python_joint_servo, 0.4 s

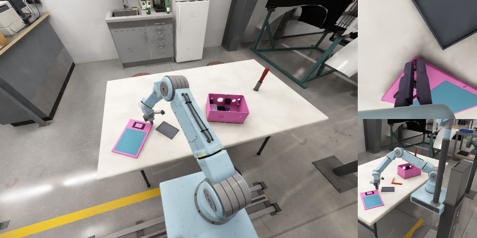R joints -9 66 20 81 -45 43 -73, 627 210 800, 4 -1 -100, -96 -28 -4, 6. Torso joints 584. Base. Camera 14 165 1565, 61 -16 -78, -25 -97 0
arm.servo_j([-0.158, 1.155, 0.350, 1.416, -0.786, 0.753, -1.269])
arm.gripper.move(0.006)
torso.move(0.584)
base.move(0.000, 0.000, 0.000)

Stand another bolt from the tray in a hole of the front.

arm.servo_j([-0.127, 1.163, 0.379, 1.421, -0.771, 0.734, -1.288])
arm.gripper.move(0.000)
